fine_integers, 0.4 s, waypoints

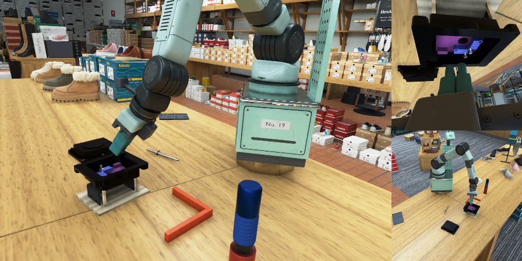R 375 299 128, 57 -12 -81, 20 98 0, 6. Camera 81 870 389, 17 -93 -32, -98 -19 4
37541,29882,12844,2520,25071,-806,603

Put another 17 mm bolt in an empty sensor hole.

37542,29878,11684,2519,25070,-806,344
